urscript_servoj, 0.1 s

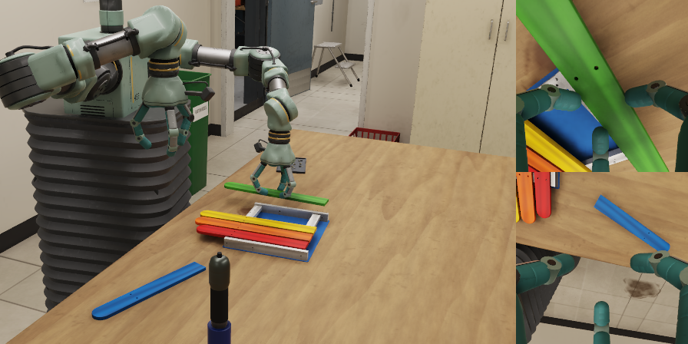R joints 144 81 -120 119 -121 135 -75, 328 -433 1049, 0 1 -100, -45 -89 -1, 64, tips 0 -39 142, 35 20 142, -35 20 142. L joints 88 6 -105 81 -112 83 130, 502 -49 808, -1 -8 -100, 20 98 -8, 46, tips 0 33 135, 25 -16 134, -25 -16 134. Torso joints 317. Base. Camera 743 -1559 1421, -18 92 -34, 98 20 2
servoj([2.5159, 1.4120, -2.1020, 2.0787, -2.1206, 2.3488, -1.3014]) # right
rq_move(140) # right
set_thumb([0.000, -0.039, 0.142]) # right
set_index([0.035, 0.020, 0.142]) # right
set_middle([-0.035, 0.020, 0.142]) # right
servoj([1.5348, 0.0995, -1.8409, 1.4131, -1.9492, 1.4407, 2.2642]) # left
rq_move(172) # left
set_thumb([0.000, 0.033, 0.135]) # left
set_index([0.025, -0.016, 0.134]) # left
set_middle([-0.025, -0.016, 0.134]) # left
set_torso([0.317])
set_base([0.000, 0.000, 0.0000])

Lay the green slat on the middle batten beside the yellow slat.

servoj([2.5144, 1.4085, -2.1001, 2.0806, -2.1176, 2.3467, -1.2957]) # right
set_thumb([0.000, -0.040, 0.142]) # right
set_index([0.035, 0.021, 0.142]) # right
servoj([1.5349, 0.1026, -1.8404, 1.4148, -1.9487, 1.4400, 2.2630]) # left
rq_move(199) # left
set_thumb([0.000, 0.030, 0.134]) # left
set_index([0.025, -0.013, 0.133]) # left
set_middle([-0.024, -0.014, 0.134]) # left
set_base([-0.010, -0.048, 0.0256])
